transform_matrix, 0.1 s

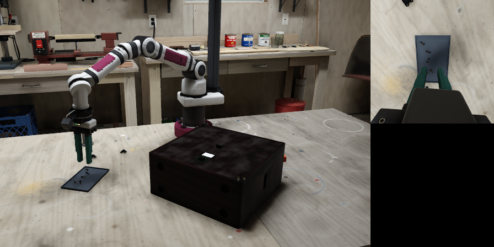R 304 -457 76, -3 -4 -100, 56 83 -5, 23. Camera 1333 -389 553, -91 24 -34, 26 97 0
matrix: -0.827 0.562 -0.025 0.304 0.562 0.826 -0.041 -0.457 -0.002 -0.048 -0.999 0.076; gripper: 0.023

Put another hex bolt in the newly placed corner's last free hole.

matrix: -0.722 0.692 -0.001 0.299 0.692 0.722 -0.011 -0.471 -0.007 -0.008 -1.000 0.041
